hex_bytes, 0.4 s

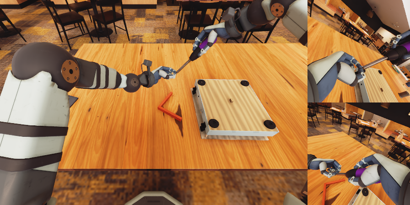R 162 261 468, -48 86 -14, -23 3 97, 24, tips 13 16 105, 19 52 105, 3 54 105, -11 48 102. L 97 360 457, 99 10 -6, -4 -21 -98, 0, tips 15 -33 90, 16 -43 92, 6 -36 57, -8 -35 51. Base. Head 0 50. Camera 557, 0 77 64, 100 0 0

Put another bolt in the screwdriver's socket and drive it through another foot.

8017FA7FD800800800E118008008008008008008008008008008008008018087F8800800800FFF800800800800800800800800800800800800800800800800800
